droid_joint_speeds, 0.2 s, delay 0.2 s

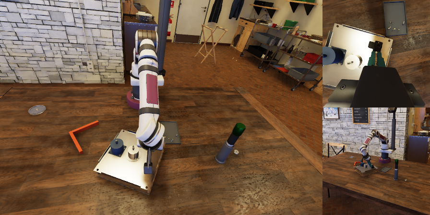R joints 2 57 68 -24 97 162, 409 10 837, -43 12 -90, 28 96 0, 6. Camera 755 -66 1329, -75 20 -62, 17 98 11

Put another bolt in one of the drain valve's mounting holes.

[0.01, 0.01, 0.00, 0.02, -0.02, 0.04, 1.00]
